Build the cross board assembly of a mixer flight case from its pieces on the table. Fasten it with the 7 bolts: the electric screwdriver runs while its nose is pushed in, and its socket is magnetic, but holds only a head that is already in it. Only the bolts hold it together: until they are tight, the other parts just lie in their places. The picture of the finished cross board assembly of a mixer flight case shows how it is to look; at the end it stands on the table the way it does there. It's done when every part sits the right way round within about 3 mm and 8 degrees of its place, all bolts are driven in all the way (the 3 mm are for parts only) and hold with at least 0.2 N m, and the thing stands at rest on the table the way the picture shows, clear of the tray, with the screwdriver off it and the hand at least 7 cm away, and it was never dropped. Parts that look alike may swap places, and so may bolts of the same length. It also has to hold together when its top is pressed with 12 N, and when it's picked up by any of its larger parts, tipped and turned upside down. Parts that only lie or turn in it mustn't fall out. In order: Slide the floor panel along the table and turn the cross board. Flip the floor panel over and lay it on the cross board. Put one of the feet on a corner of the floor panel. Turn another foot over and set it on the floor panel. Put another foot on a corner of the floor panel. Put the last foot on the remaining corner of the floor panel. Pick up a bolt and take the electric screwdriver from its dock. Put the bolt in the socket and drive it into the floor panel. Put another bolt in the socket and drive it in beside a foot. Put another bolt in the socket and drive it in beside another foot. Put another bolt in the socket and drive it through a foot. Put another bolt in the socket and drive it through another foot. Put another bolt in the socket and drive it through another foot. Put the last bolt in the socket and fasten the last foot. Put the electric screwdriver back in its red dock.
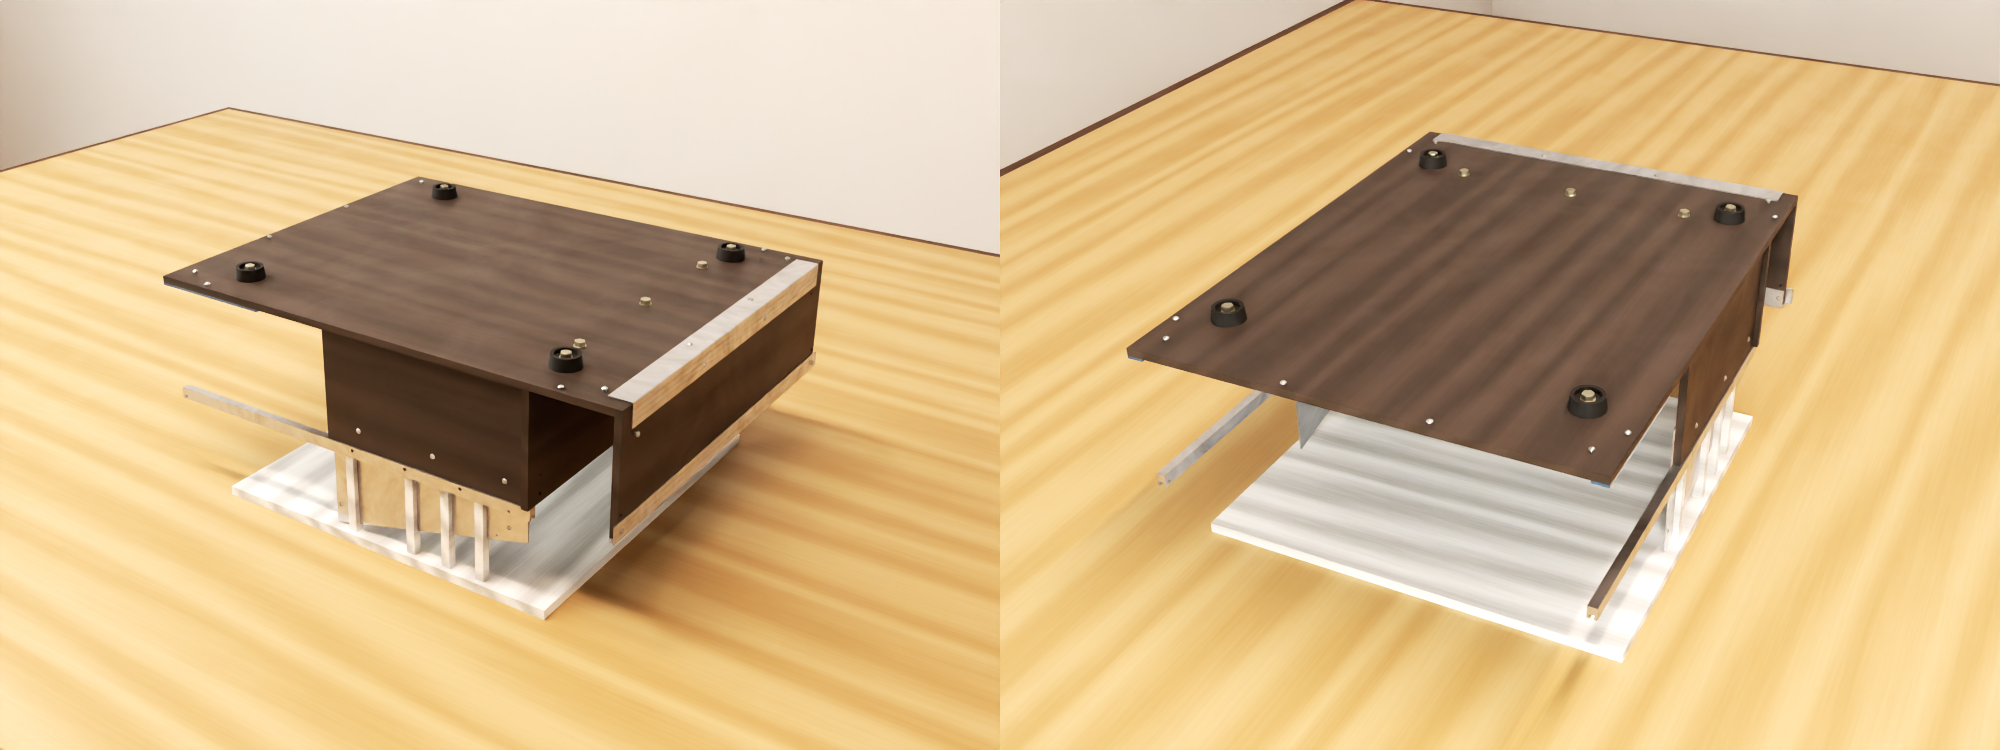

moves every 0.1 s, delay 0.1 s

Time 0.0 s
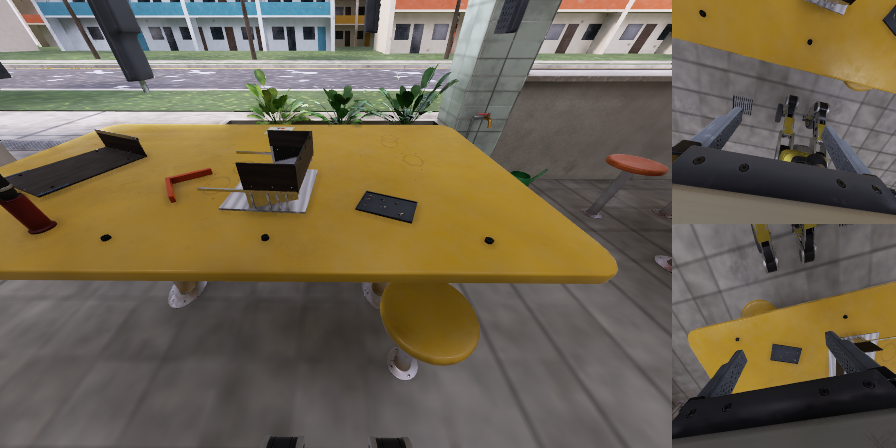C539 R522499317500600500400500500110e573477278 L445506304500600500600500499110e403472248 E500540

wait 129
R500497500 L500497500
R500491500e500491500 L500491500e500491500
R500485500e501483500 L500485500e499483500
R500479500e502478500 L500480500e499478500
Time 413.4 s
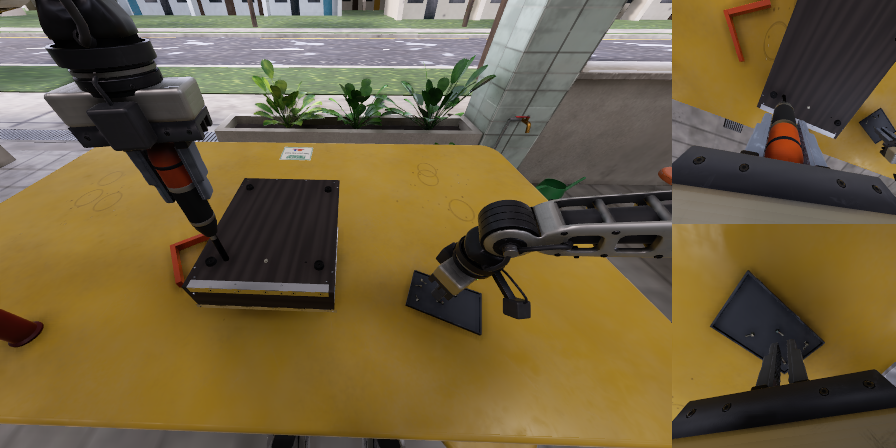C545 R553609308494599509417500445010e616525275 L450547310500600500599500516034e388508277 E500545

hold
hold
hold
R500500500500499500500
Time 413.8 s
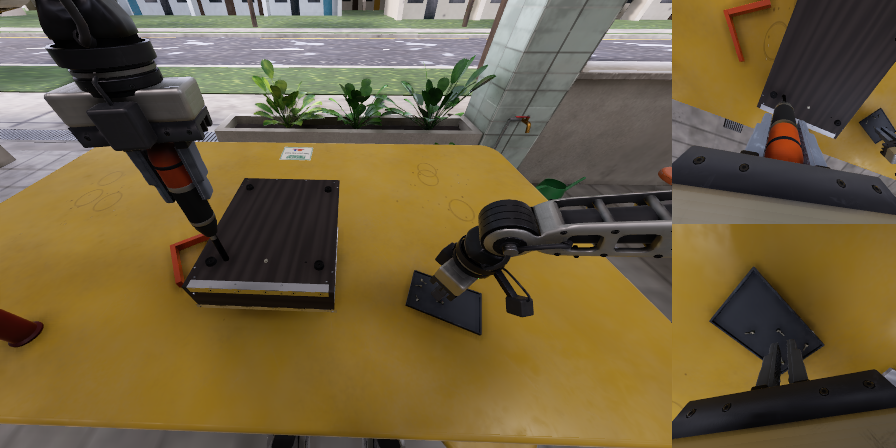C545 R553609308493599509419500441010e616525275 L450547310500600500599500516034e388508277 E500545

R500500500500494500500
R500500500500490500500
R500500500500491500500
R500500500500494500500
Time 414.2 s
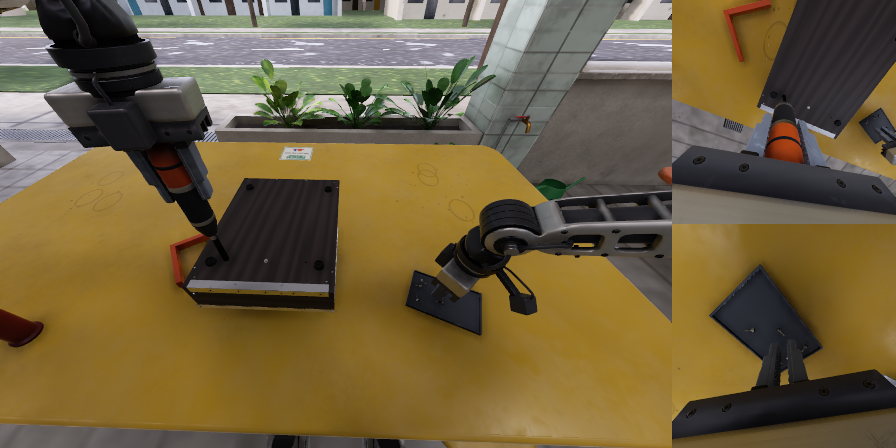C545 R553609308492599508425500434010e616525275 L450547310500600500599500516034e388508277 E500545

hold
hold
hold
hold
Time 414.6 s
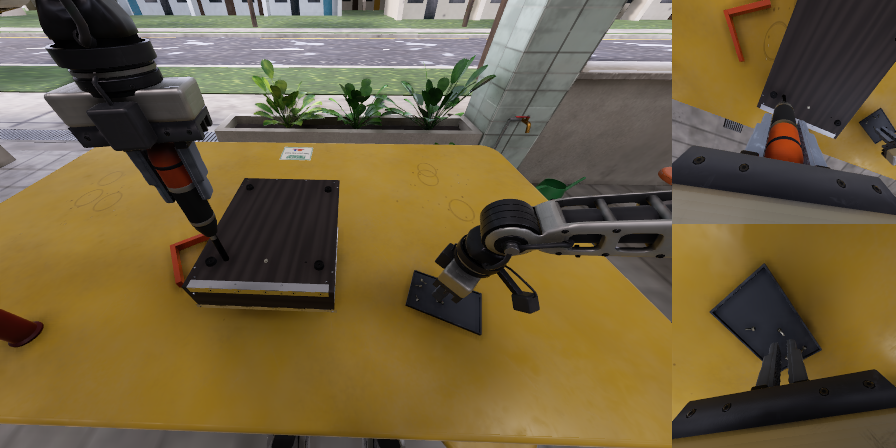C545 R553609308492599508427500431010e616525274 L450547310500600500599500516034e388508277 E500545

hold
hold
hold
hold
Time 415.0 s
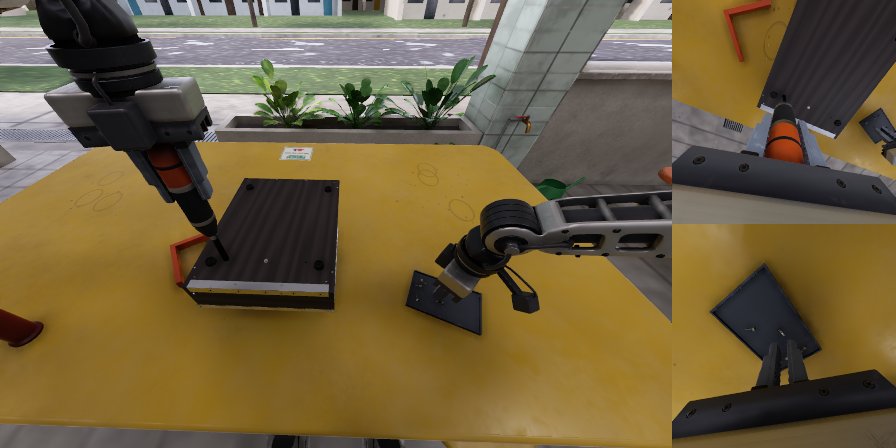C545 R553609308492599508427500431010e616525274 L450547310500600500599500516034e388508277 E500545

hold
hold
hold
hold
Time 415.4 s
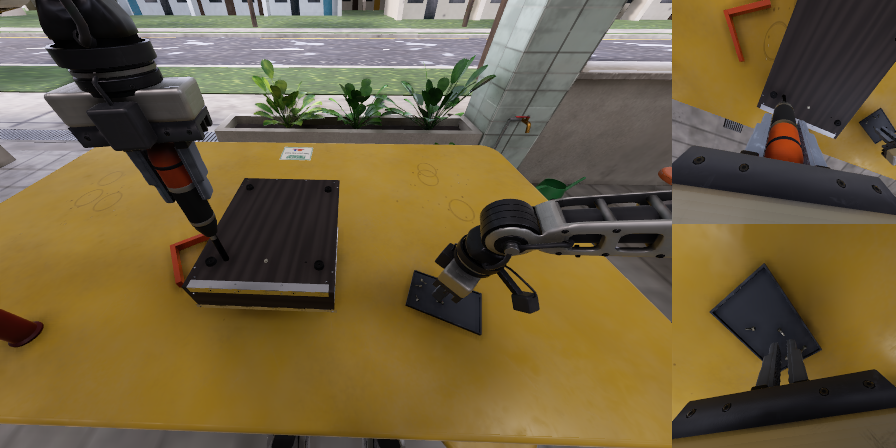C545 R553609308492599508427500431010e616525274 L450547310500600500599500516034e388508277 E500545

hold
hold
hold
hold
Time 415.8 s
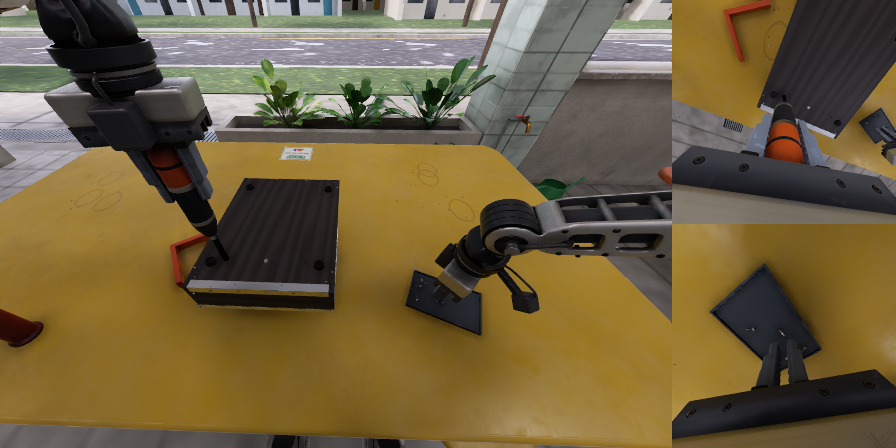C545 R553609308492599508427500431010e616525274 L450547310500600500599500516034e388508277 E500545

hold
hold
hold
hold
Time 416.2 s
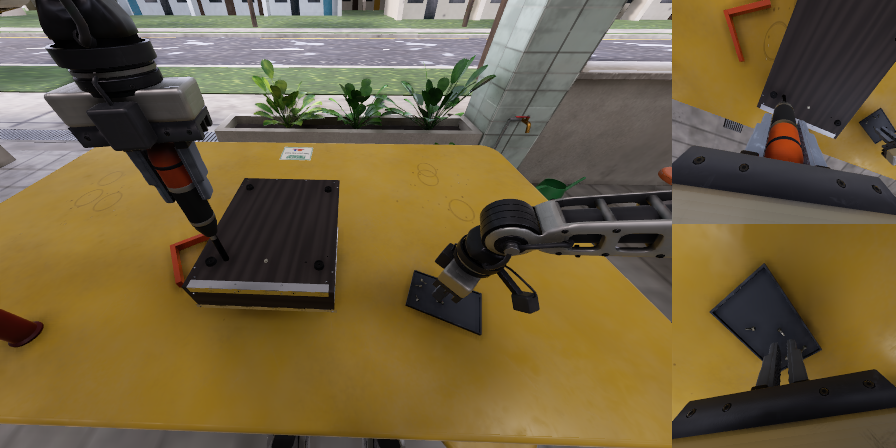C545 R553609308492599508427500431010e616525274 L450547310500600500599500516034e388508277 E500545

hold
hold
hold
hold
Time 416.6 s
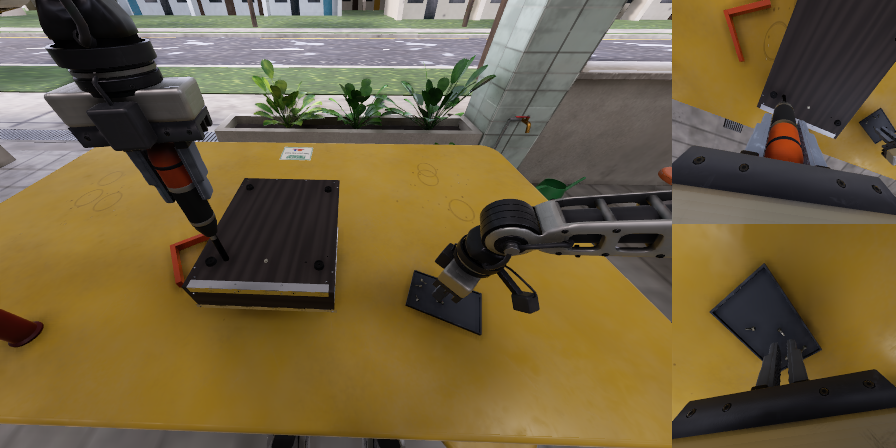C545 R553609308492599508427500431010e616525274 L450547310500600500599500516034e388508277 E500545

hold
hold
hold
hold
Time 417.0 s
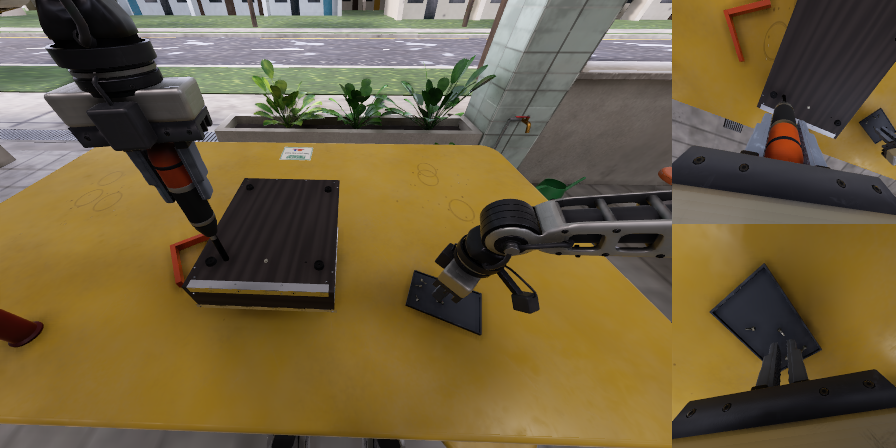C545 R553609308492599508427500431010e616525274 L450547310500600500599500516034e388508277 E500545

hold
hold
hold
hold
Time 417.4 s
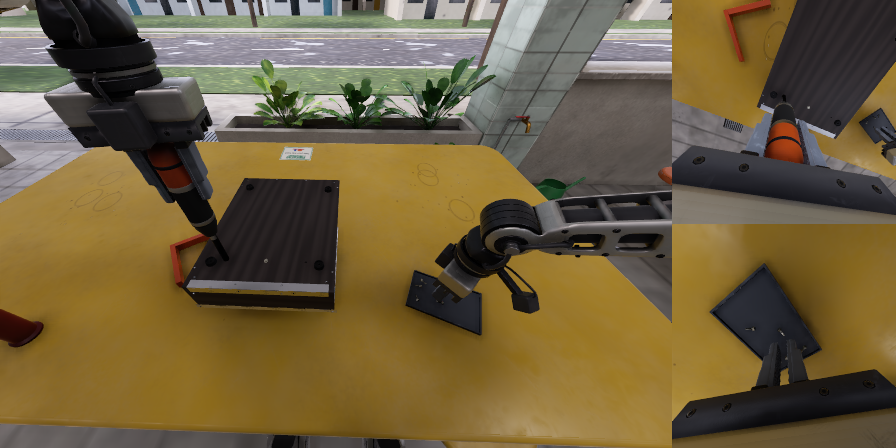C545 R553609308492599508427500431010e616525274 L450547310500600500599500516034e388508277 E500545

hold
hold
hold
hold
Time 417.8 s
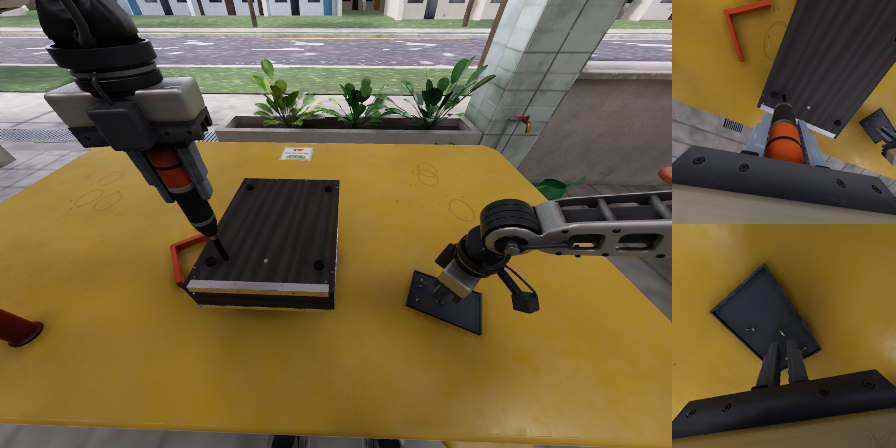C545 R553609308492599508427500431010e616525274 L450547310500600500599500516034e388508277 E500545

hold
hold
hold
hold
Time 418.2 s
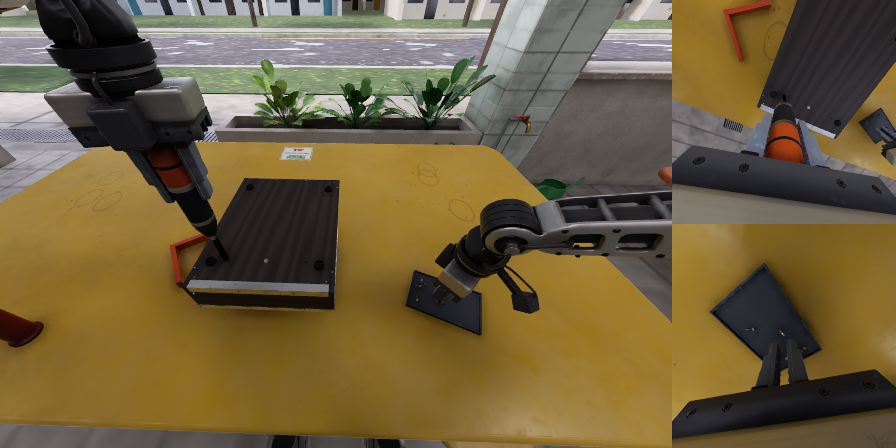C545 R553609308492599508427500431010e616525274 L450547310500600500599500516034e388508277 E500545

hold
hold
hold
hold
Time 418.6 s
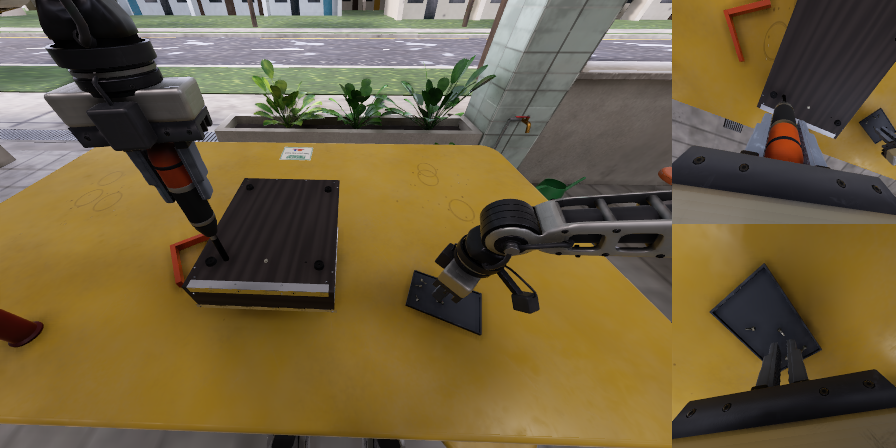C545 R553609308492599508427500431010e616525274 L450547310500600500599500516034e388508277 E500545

hold
R500500500499502500500
R500500501499505500500 L500503500
R500500501500509500500
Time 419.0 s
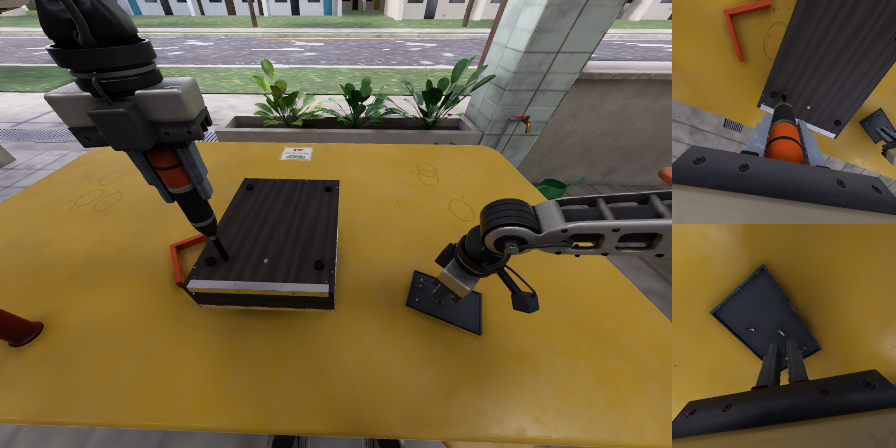C545 R553609308492599507426499433010e616525275 L450547310500600500599500516034e388508277 E500545

R500500500500512500500 L500504500
R500500499500515500500
R500500500500517500500
R500500500500518500500
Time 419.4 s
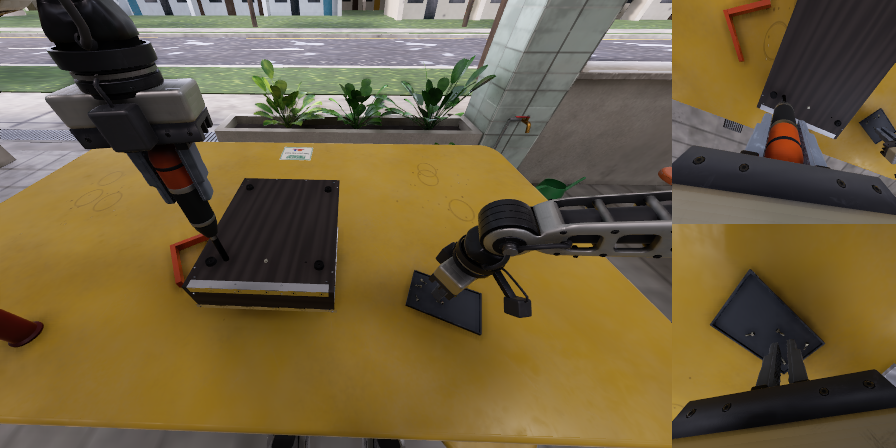C545 R553609308494599509416499446010e616525275 L450547310500600500599500516034e388508277 E500545

R501501500500519499500
R501501500500519500500
R500500500500518500500
R500500500500518500500
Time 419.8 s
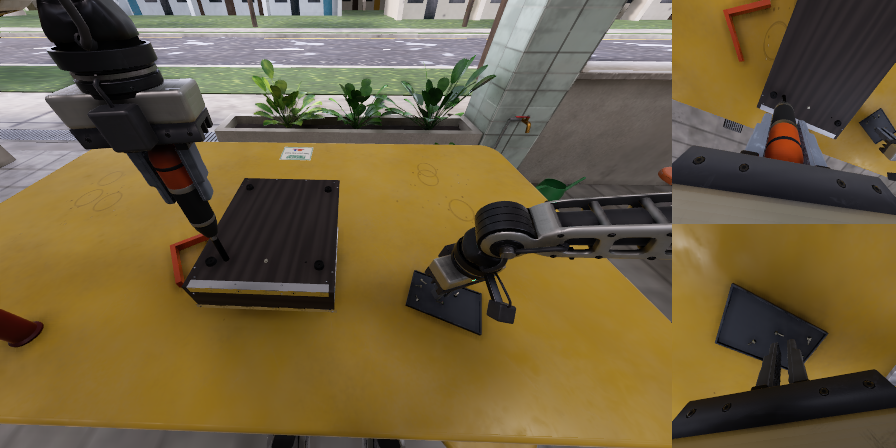C545 R554609308497599510403500474010e616526275 L450547310500600500599500516034e388508277 E500545

R500499501500519500500
R500499501500519500500
R501500500500519500500 L500503500
R501501500500518500500
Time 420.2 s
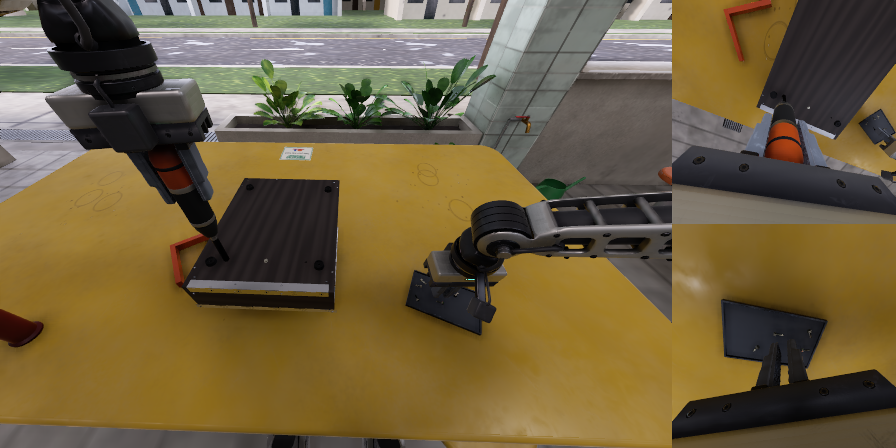C545 R554609308500599511400500502010e615527276 L450547310500600500599500516034e388508277 E500545

R500500500500518500500
R500500500500519500500e497498504
R500500500500519500500
R500500500500519500500
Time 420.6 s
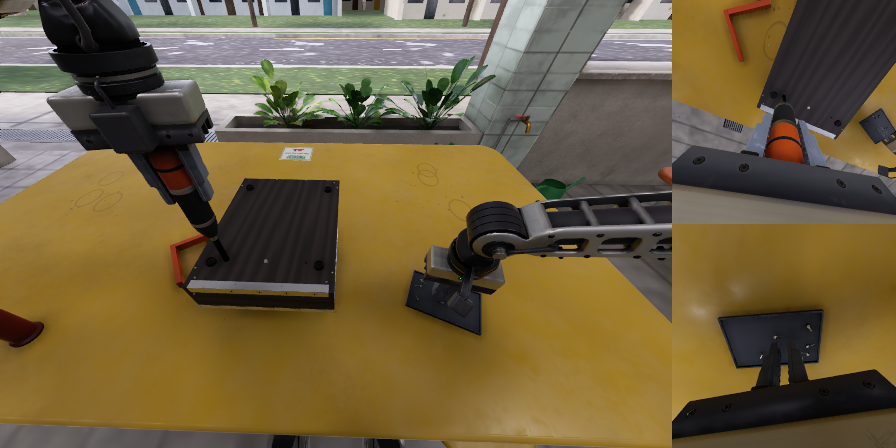C545 R554609308503599510405500530010e614528277 L450548310500600500599500516034e388508277 E500545

R500501500500519500500
R501500500500518500500
R500500500500518500500
R500500500500519500500
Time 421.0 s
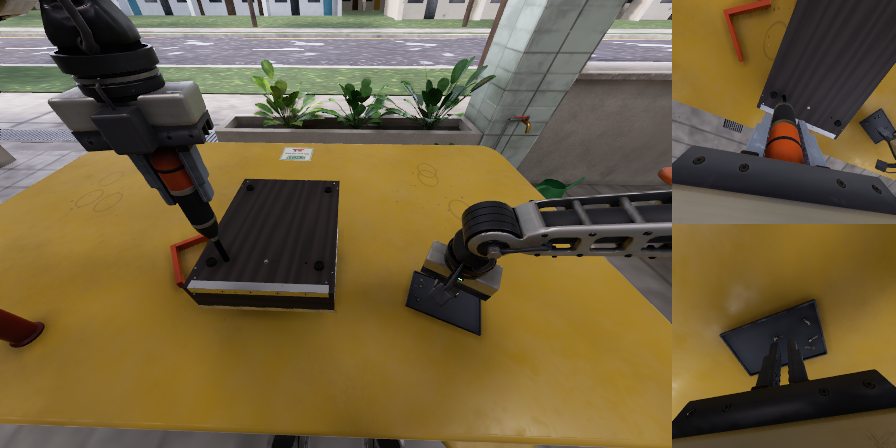C545 R554609308506599509417500555010e614528279 L450548310500600500599500516034e388508277 E500545

R501500499500519500500
R501500499500518500500
R500500500500518500500
R500500500500519500500
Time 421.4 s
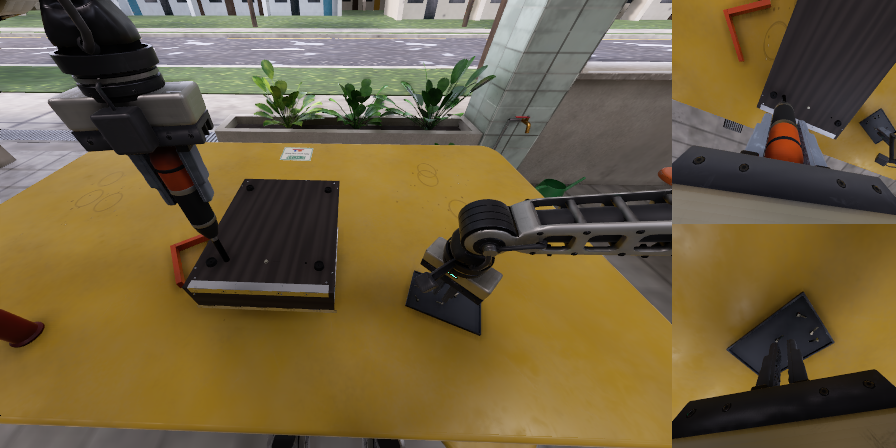C545 R554609307508599507435500576010e613529279 L450548310500600500599500516034e388508277 E500545

R500501500500519500500
R500500500500518500500e498499503
R500500500500518500500
R500500499500519500500
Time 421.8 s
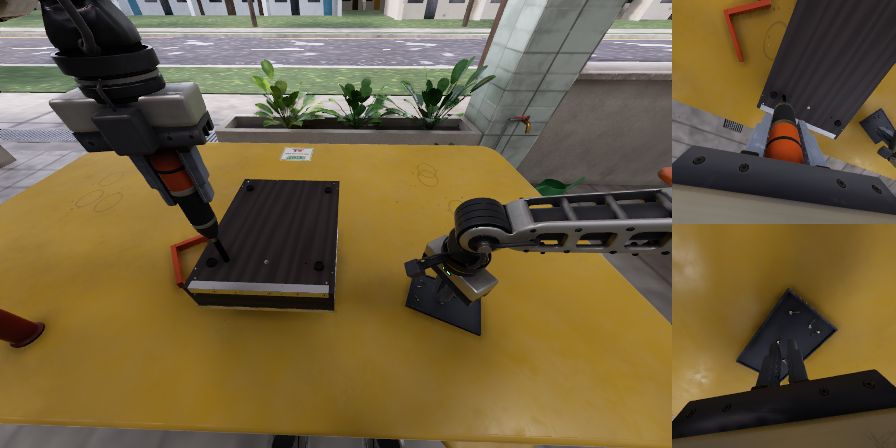C545 R554610307510599504459500591010e612530280 L450548310500600500599500516034e388508277 E500545

R500500499500519500500
R500500499500518500500
R500500500500518500500
R500500500500519500500
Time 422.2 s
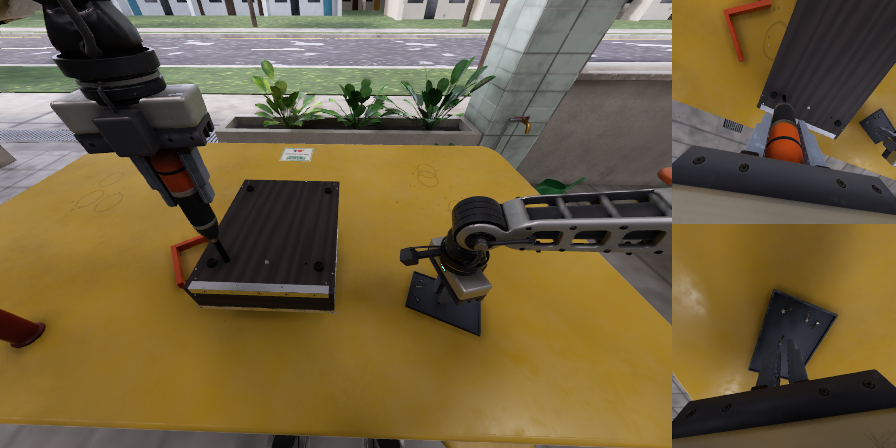C545 R554610307511599501486500599010e612531281 L450548310500600500599500516034e388508277 E500545

R500500500500519500500
R500500500500519500500e499499501
R500500500500518500500
R500500500500518501500
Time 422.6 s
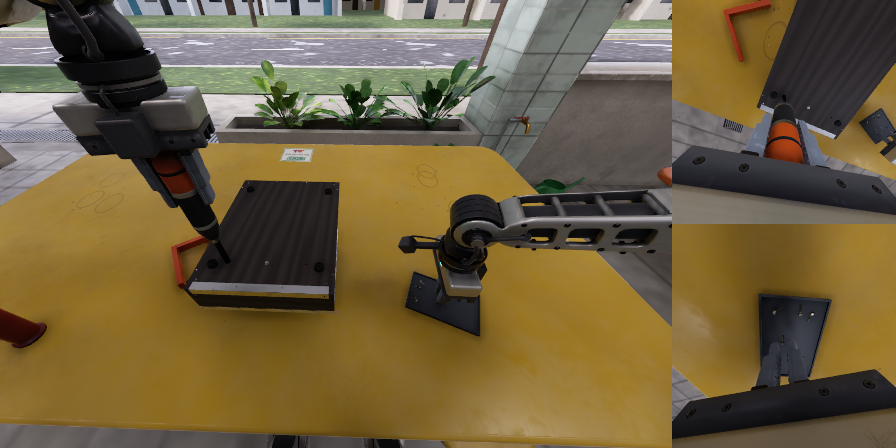C545 R554611307511599498515500599010e611533281 L450549310500600501599500516034e388509277 E500545

R500500499500519500500
R500500499500519500500
R499501499500518500500
R500500500500518500500
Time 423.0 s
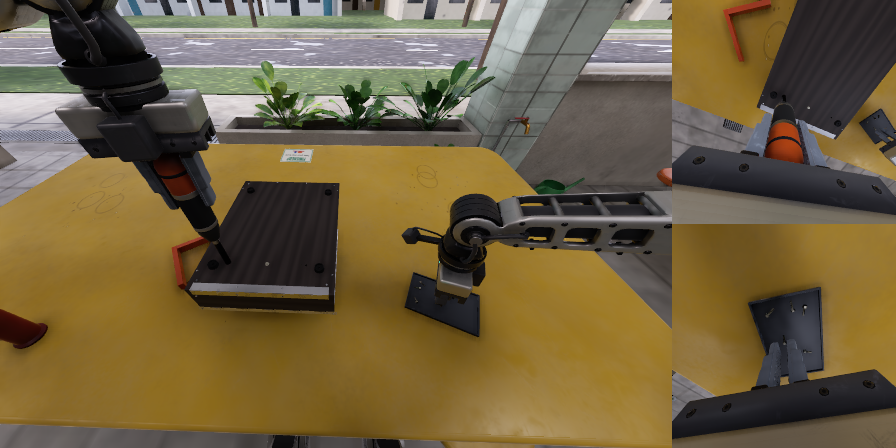C545 R554611306509599495542500591010e612533281 L450550310500600501599500516034e387509277 E500545

R500500500500519500500
R499500500500519500500
R499500500500518500500e500498501
R499500500500518500500
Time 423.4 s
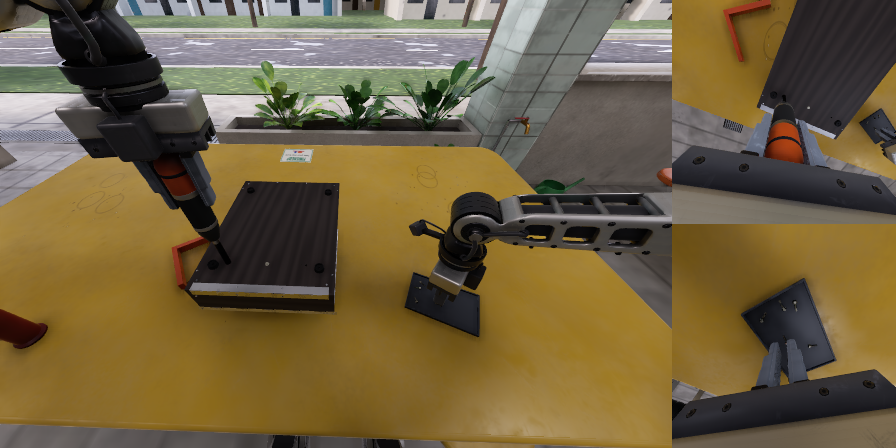C545 R554611306508599493566500575010e612534281 L450549310500600501599500516034e387509277 E500545

R500499500500519500500
R500499500500519500500
R500501499500518500500
R499500500500518500500
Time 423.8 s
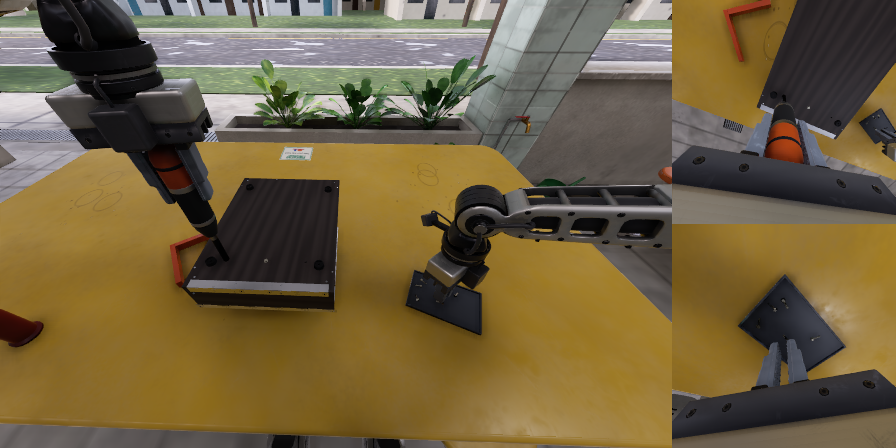C545 R554609306506599491584500554010e612532280 L450547310500600501599500516034e388508277 E500545

R499500500500519500500
R499500500500519500500
R500501500500519500500
R500501500500518500500
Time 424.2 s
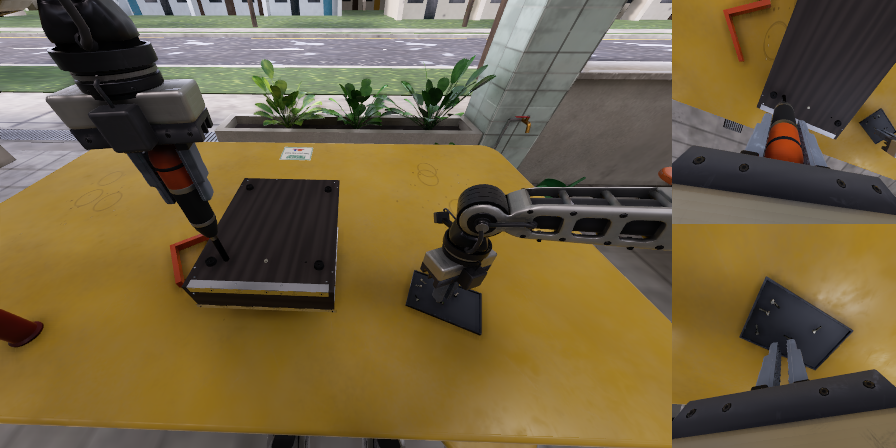C545 R553608306503599490596500528010e613533279 L450547310500600500599500516034e388508277 E500545

R499501500500518500500
R499500500500519500500
R499500500500519500500e502498498
R499500500500518500500
